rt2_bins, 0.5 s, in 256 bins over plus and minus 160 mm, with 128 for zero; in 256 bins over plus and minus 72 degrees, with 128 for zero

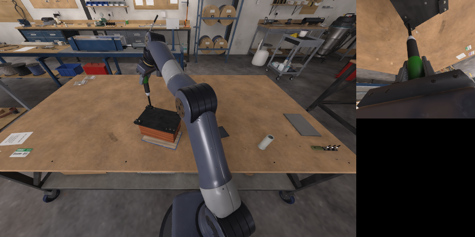R 635 343 376, 24 43 -87, -87 50 1, 35. Base. Head 0 45. Camera 22 154 698, 70 0 -71, 0 -100 0

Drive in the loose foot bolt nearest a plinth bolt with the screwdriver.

0 128 127 127 128 128 128 254 128 128 128 128 128
